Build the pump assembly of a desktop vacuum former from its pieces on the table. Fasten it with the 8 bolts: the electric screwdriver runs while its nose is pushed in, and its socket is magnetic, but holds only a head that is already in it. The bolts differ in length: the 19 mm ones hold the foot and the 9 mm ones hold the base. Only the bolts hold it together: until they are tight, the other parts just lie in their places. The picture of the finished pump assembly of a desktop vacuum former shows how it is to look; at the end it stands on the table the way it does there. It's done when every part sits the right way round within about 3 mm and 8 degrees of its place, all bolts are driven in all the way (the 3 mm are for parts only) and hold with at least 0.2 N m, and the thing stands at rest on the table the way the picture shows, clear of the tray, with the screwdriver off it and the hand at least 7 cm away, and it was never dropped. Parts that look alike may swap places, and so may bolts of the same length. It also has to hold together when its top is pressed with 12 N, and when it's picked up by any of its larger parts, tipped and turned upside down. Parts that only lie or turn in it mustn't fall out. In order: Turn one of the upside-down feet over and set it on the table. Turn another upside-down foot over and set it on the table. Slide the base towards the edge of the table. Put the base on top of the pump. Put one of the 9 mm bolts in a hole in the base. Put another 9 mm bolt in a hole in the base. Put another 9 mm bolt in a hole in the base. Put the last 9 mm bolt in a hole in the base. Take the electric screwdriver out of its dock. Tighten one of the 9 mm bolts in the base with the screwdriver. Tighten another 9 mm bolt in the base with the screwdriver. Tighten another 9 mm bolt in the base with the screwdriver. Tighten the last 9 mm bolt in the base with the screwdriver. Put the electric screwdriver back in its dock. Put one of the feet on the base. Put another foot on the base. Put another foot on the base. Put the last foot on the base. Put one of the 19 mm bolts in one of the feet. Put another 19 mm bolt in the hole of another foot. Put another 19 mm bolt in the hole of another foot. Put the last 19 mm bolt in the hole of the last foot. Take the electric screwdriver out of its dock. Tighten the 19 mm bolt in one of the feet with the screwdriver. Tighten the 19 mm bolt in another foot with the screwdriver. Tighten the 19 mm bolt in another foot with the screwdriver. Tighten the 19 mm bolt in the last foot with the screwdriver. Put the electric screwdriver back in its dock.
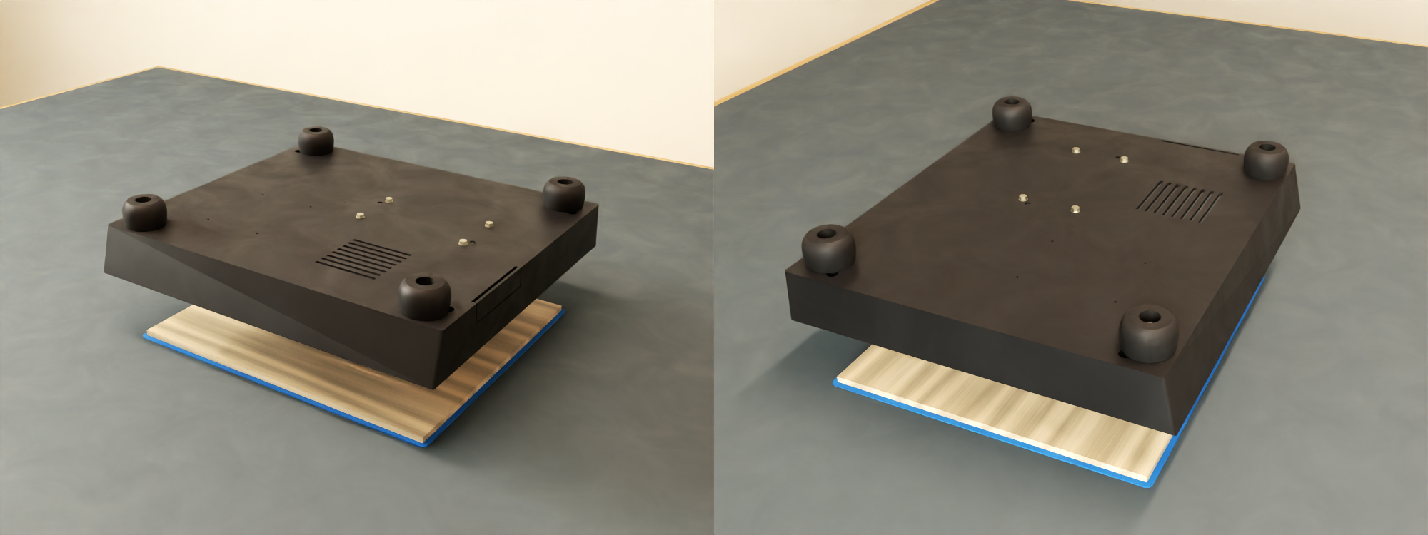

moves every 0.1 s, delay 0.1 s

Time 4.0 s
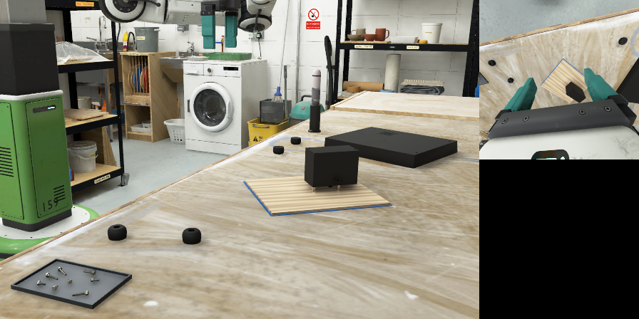C515 R487509550500600500545500589094e508486621

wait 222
R500499500
R501496500500498499500
R505499501499495498460
R514514503497489494460
R522530506496484491460e491512524
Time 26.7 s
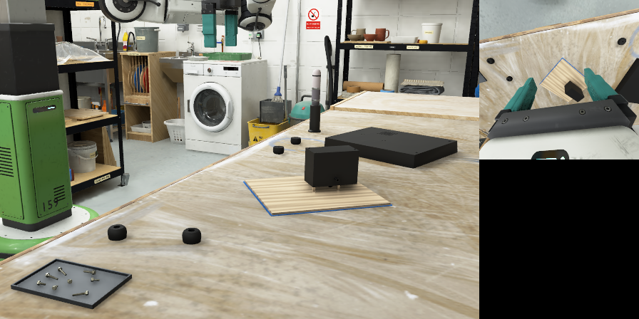C515 R488509550502600499540500591094e508487623

R525540509496482488500e488508531
R525544513497482486500e487507532
R525545517497483486460e486506530
R525544519498483486468e486505528
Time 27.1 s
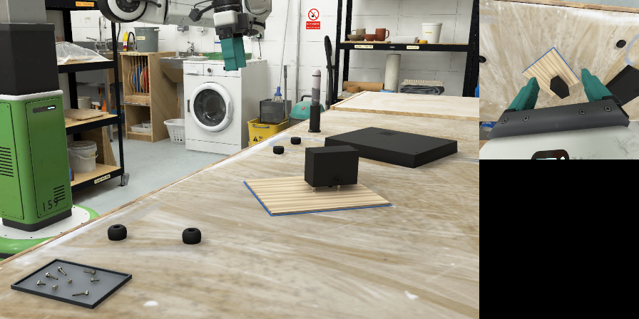C515 R497524553518598497519500598079e504489633

R525542523499482487500e486502525
R525542526500482489500e486503522
R525543530501482491500e487505520
R523539532501482492500
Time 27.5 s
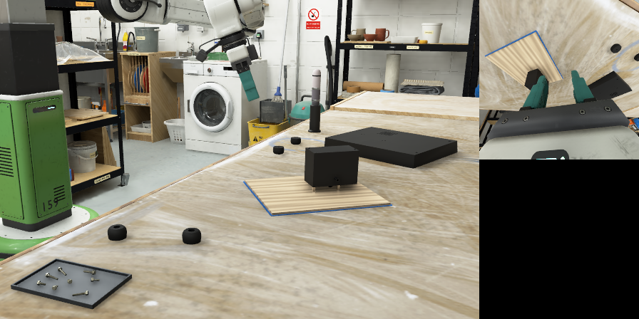C515 R510545564537593504490500599047e496492645

R522537535501482493500e485514519
R521535538501482495500
R520532542501482498500
R518529545500482500500e477513522
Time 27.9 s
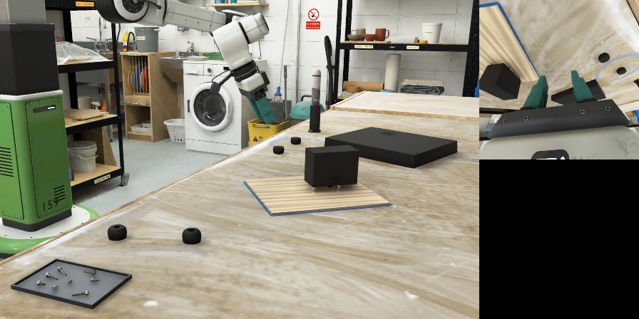C515 R519560580543589516464500593047e489499654

R516527547500482501500
R515524548499481502500e476509522
R512521549498481503500
R510517550497482503500
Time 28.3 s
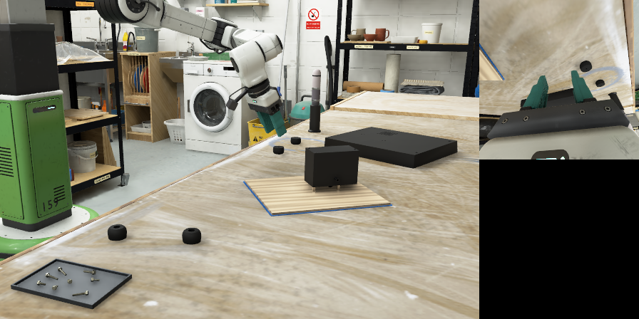C515 R526572600535590526440500580047e479503663

R508515548497483503500
R507512542497485503500
R504510527498489502500
R501507514499493500500
